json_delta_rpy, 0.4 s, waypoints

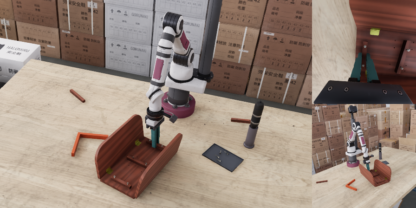R 316 -27 30, 3 9 -100, 96 -29 0, 12. Camera 1606 226 1195, -79 -16 -59, -25 97 7

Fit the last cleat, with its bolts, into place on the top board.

{"arm": {"position": {"x": 0.2, "y": 1.6, "z": 0.2}, "rotation": {"roll": -0.2, "pitch": 0.1, "yaw": 0.4}, "grip": 0.00}}
